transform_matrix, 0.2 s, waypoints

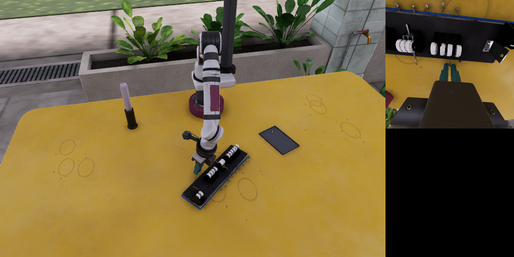R 396 -120 28, -20 -16 -97, 64 -77 0, 6. Camera 1053 -237 860, -73 11 -68, 18 98 -2
matrix: 0.740 0.642 -0.197 0.396 0.622 -0.766 -0.161 -0.120 -0.255 -0.003 -0.967 0.028; gripper: 0.006

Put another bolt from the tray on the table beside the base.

matrix: 0.740 0.643 -0.196 0.396 0.622 -0.766 -0.161 -0.120 -0.254 -0.003 -0.967 0.027; gripper: 0.005
